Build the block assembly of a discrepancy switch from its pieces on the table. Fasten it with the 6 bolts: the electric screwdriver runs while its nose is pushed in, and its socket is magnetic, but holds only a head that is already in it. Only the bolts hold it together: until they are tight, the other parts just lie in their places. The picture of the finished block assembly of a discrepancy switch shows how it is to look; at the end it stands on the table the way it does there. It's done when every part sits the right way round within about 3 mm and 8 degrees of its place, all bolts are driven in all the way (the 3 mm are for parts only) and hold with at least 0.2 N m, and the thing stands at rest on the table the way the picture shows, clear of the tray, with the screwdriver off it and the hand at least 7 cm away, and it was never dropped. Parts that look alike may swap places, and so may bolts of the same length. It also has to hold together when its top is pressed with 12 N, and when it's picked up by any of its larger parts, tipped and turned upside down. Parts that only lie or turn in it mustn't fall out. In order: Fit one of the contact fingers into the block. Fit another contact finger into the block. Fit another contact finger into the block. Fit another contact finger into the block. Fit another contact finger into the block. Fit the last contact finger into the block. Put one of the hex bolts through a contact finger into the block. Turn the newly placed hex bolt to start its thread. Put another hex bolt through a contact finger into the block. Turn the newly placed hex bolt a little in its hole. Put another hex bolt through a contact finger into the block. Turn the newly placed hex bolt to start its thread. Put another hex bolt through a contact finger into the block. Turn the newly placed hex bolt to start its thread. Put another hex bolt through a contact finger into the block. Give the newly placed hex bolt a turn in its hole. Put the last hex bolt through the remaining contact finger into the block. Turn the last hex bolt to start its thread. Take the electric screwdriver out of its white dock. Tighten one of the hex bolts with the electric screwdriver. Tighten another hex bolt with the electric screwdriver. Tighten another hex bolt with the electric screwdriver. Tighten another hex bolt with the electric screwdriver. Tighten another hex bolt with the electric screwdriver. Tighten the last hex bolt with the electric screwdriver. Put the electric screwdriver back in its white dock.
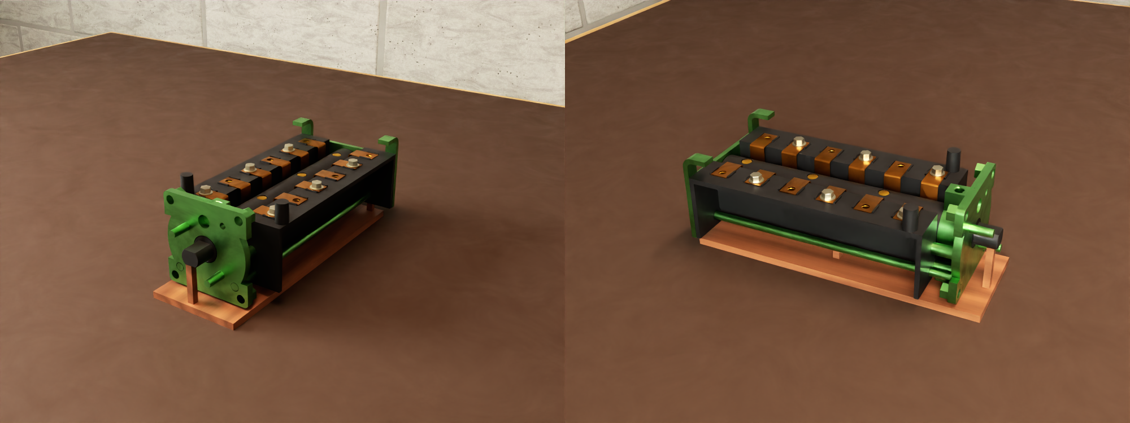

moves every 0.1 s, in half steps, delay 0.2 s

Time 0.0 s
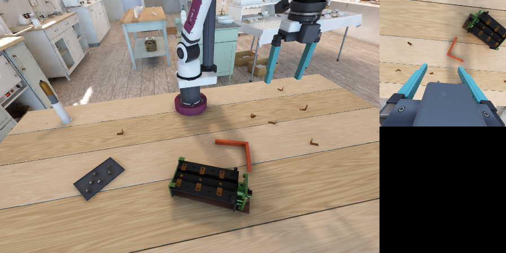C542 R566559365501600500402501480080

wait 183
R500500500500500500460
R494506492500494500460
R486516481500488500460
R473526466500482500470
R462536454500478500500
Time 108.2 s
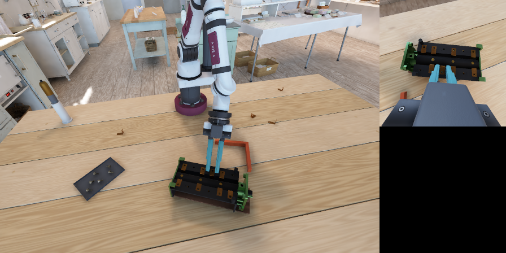C542 R516613327486580442403500523016

R496484498509500499500
R499492498513500498500
R500496497515500497500
R498496494516500495500
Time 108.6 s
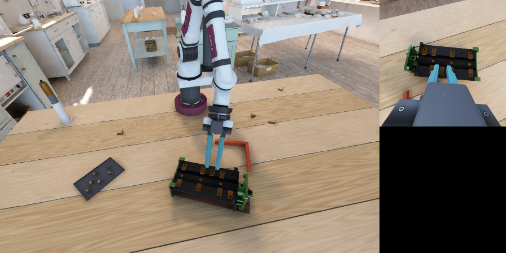C542 R515609327487583446403500523019

R497498492521502495500
R497498492527500493500
R497498492534500493500
R499500491540500491500
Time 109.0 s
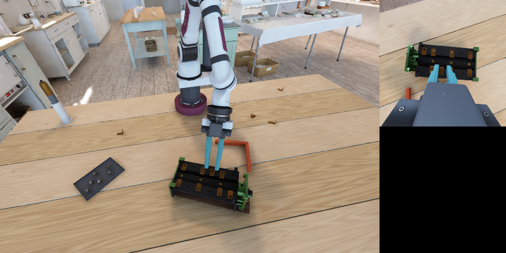C542 R515609326489591459403499524019

R501502492541498488500
R500502493536498489500
R499508496529500492500
R499516498518500494500
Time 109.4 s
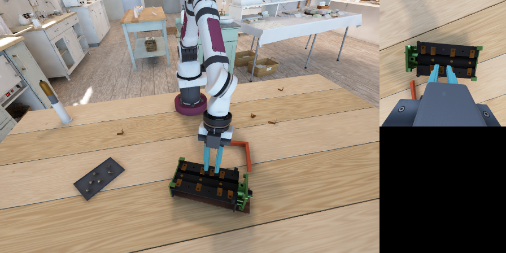C542 R515608324497599487403500524019

R500514500
hold
R500500500500500500500
hold
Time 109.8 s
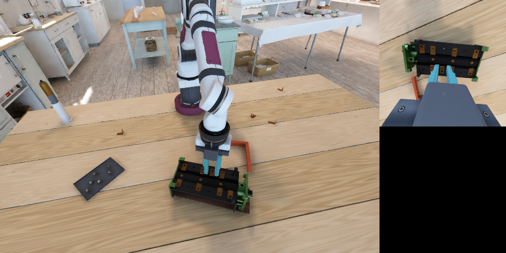C542 R515611324501600499403501524019

hold
hold
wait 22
R500508500
R500522500
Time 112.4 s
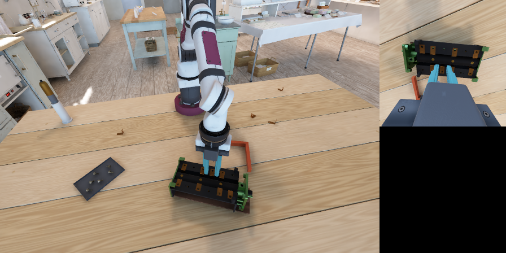C542 R515610324501600499403501524019

R500530500
R500528500
R500520500
R498514501
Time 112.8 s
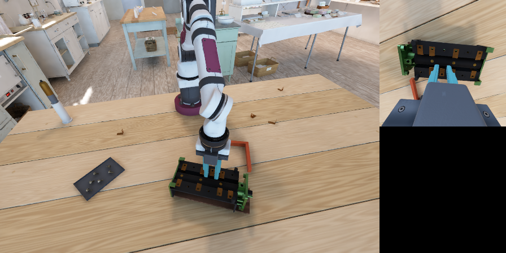C542 R515616324501600499403501524019

R498508501
R500504500
hold
hold
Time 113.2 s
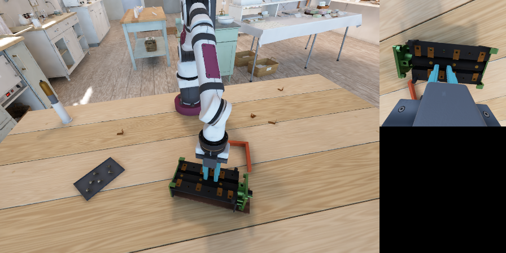C542 R515618324501600499403501524019

R501500502501500502494
hold
hold
hold
R499500498500500500495
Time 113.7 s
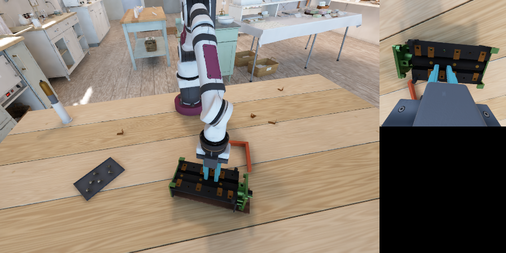C542 R515618324500600499403500524014

hold
hold
hold
hold
hold
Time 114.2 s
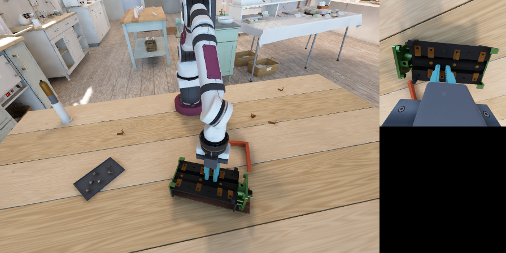C542 R515618324500600499403500524013

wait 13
R500498500
R500490500
R500482500
R500472500
R504464499
R520460493
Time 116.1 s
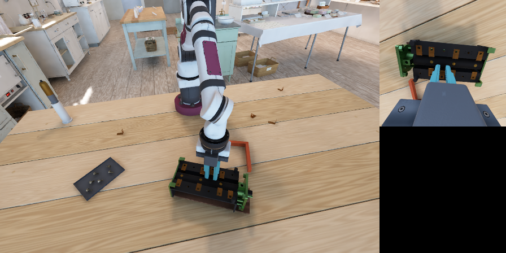C542 R515614324500600499403500524013

R538462487
R554474483
R562492483
R547510486
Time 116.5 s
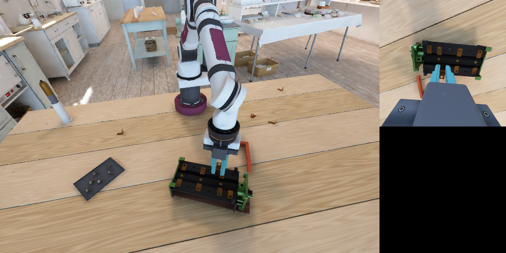C542 R522607322500600500403500524013

R527520493
R512514496
hold
hold
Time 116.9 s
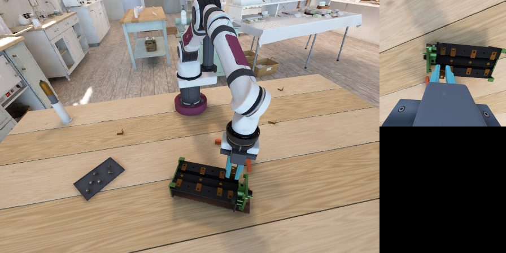C542 R529609319500600500403500524013

hold
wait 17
R500504500
R500514500
R501524502
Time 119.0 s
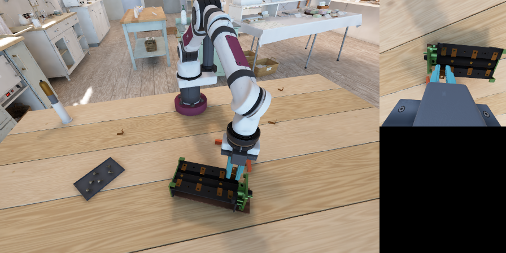C542 R529609319500600499403500524013

R501530504
R501530504
R500522503
R500516500
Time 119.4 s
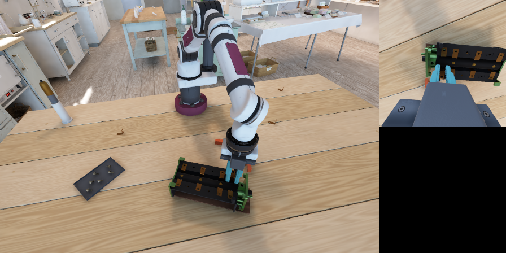C542 R530615320500600499403500524013

R500512500
R500506500
R501502502
hold
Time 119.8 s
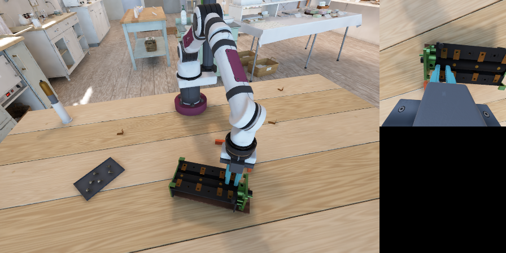C542 R530618320500600499403500524013

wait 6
R500500500500500500514
R500500500500500500503
hold
hold
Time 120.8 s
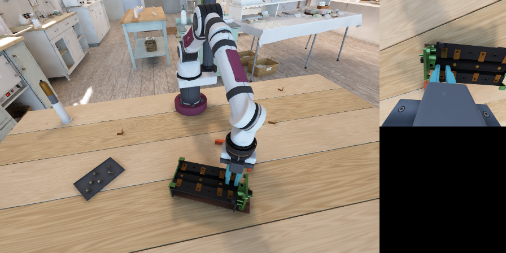C542 R530618320500600499403500524017

hold
hold
hold
hold
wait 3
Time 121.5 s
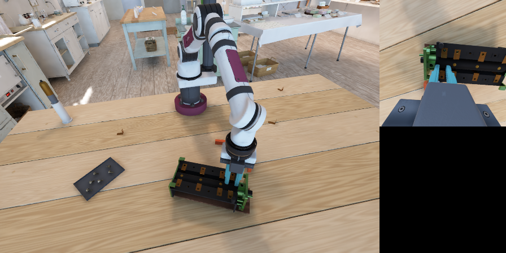C542 R530618320500600499403500524016

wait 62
R500494500
R500488500
R500482500
R501476502502502499510
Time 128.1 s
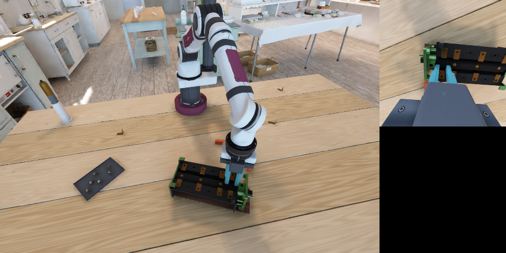C542 R530617320500600499403500524016

R507464507503512500500
R522456514506524501500
R545460529510534503500
R566470544510542507500
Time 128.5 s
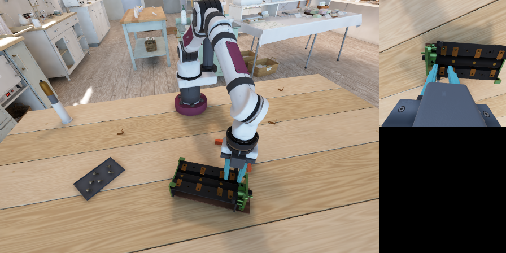C542 R531611321500600501405500530026

R576480554510546510500
R581486560510544510500
R583490563509540509500
R580496566507540510500
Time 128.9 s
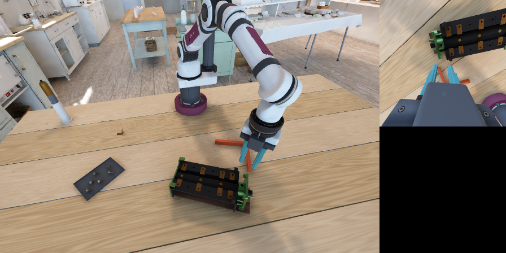C542 R546604331495600508419491558026

R576500571505540514500
R573502571503538515500
R572502572503536515500
R568504574502536516500
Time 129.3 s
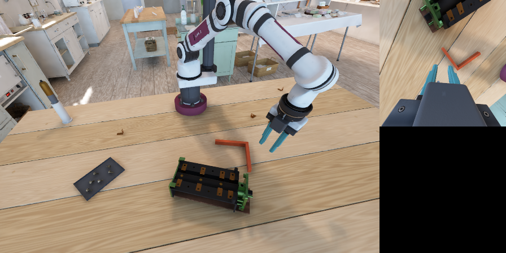C542 R563604345489598514442482579026

R565506576500534517500
R563510578497534517500
R562510579496536518500
R559512578494536519500
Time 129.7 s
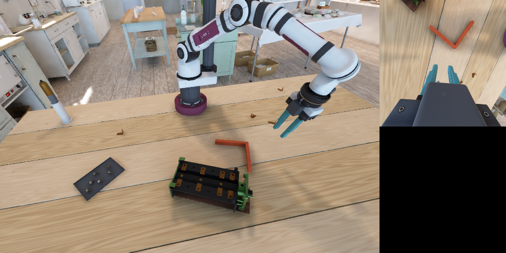C542 R578605361480596518468476592026

R556516581491534519500
R553518583490534520500
R548522584488536521500
R544526582486538522500
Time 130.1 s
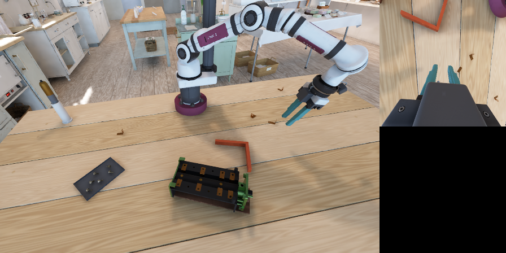C542 R590608379470594519497480598026

R535534576484540522500
R525544568482538520500
R513546545488528514500
R501540522495516506500
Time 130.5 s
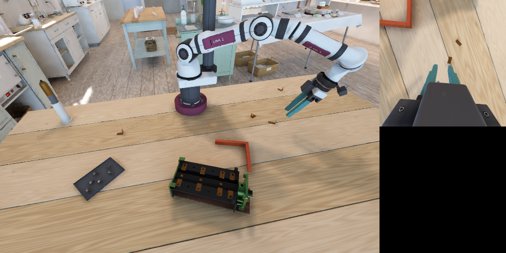C542 R598614396459589518528494596026

R496524505498506501500
R500510500
R502502499500500500500
hold
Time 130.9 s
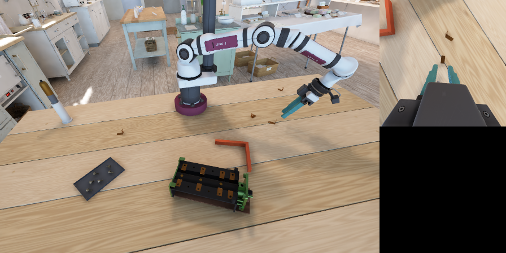C542 R599621401456588518538500592026

hold
hold
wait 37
R497510502
R492526503
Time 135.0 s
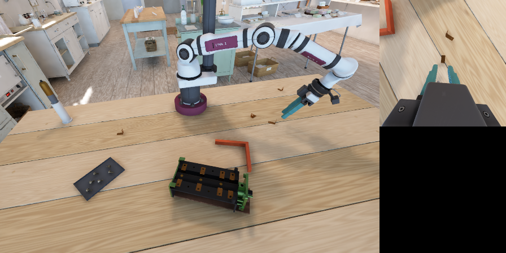C542 R599621400456588518538500592026

R491538504
R494540505
R495536504
R494528502
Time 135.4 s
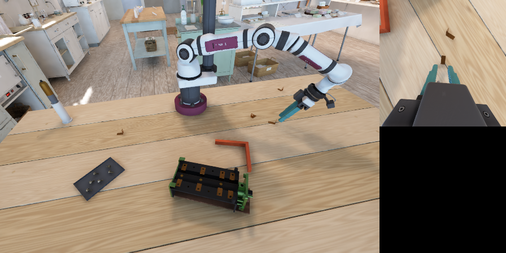C542 R597628401456588518538500592026

R494518502
R497510502
R498506501
R498504501
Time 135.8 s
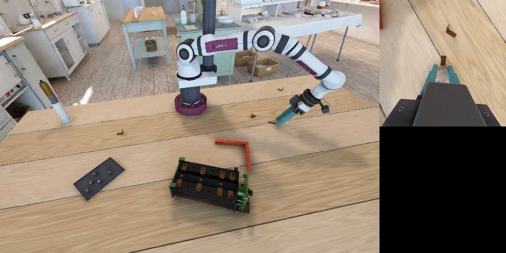C542 R596633402456588518538500592026

hold
hold
R499500498500502500494
hold
hold
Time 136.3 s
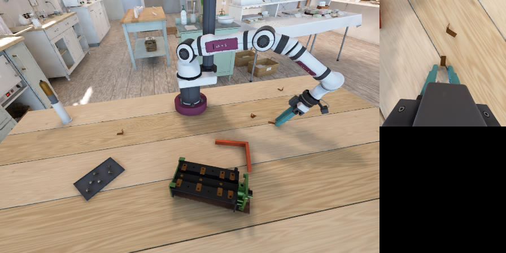C542 R596633402456588518539500592026

hold
hold
hold
R500500500500500500494
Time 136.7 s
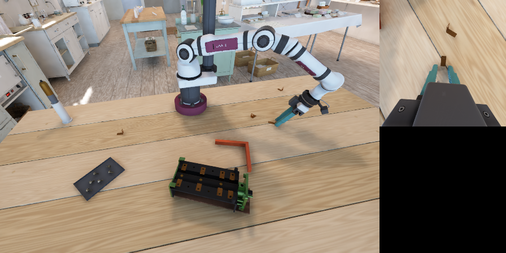C542 R596634402456588519539500592020

hold
R500502500500500500495
hold
R500500500500500500496
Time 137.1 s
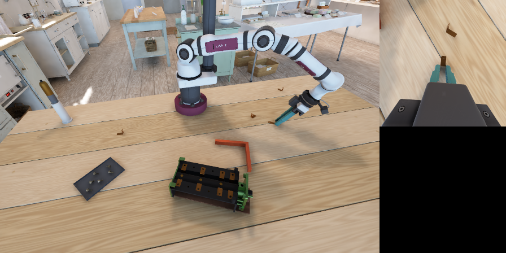C542 R596634402456588519539500592013

R500500500500500500504
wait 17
R500490500
R500478500500498500500
R500468500503492498500
R499462498505484494500
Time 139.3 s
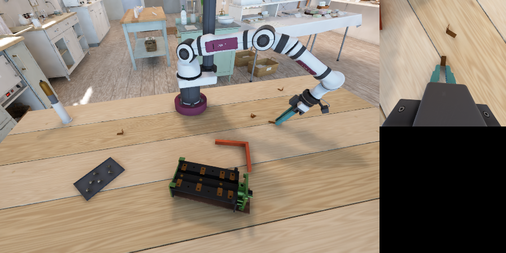C542 R596631402456588518539500592013

R495462489511466487500
R489464478519446482500
R483468470519436479500
R479472464516436478500
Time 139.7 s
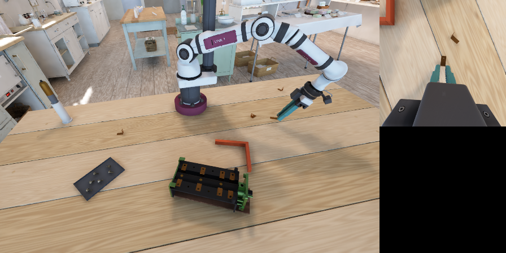C542 R595623399461591515513489599013

R475474459515434479500
R474474457513432481500
R470474455509432481500
R468476452507432483500
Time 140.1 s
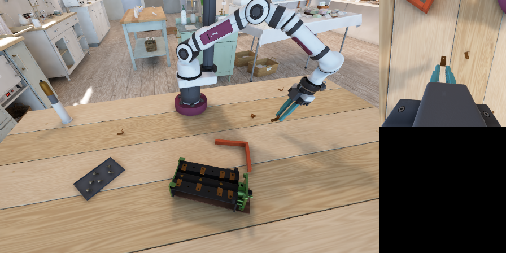C542 R590617391471595509461480590013

R465480451502430486500
R465480451498430487500
R464480450496430491500
R461482449493428493500
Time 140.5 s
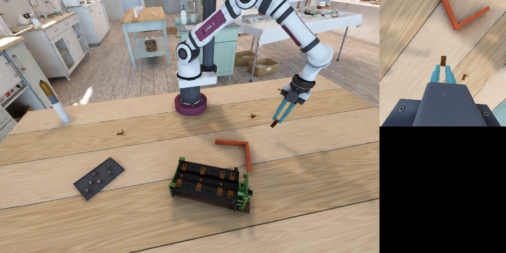C542 R583612381483598499419486557013

R459484450490428497500
R459484450487430499500
R458484452485430503500
R455484451483430507500
